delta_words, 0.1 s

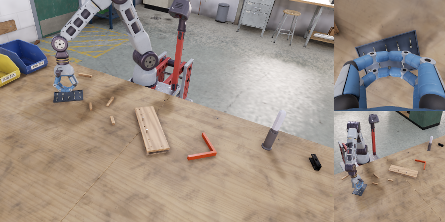R -466 729 1094, 6 98 -21, -100 5 -5, 0, tips 18 -6 129, 18 6 129, -18 6 130, -18 -7 130. Base. Camera 764, 5 59 80, 100 -9 0

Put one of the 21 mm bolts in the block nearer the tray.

R right 13 up 11 near 9 tipnear 5 ccw 3t500504498i500494497m500492496r500508495
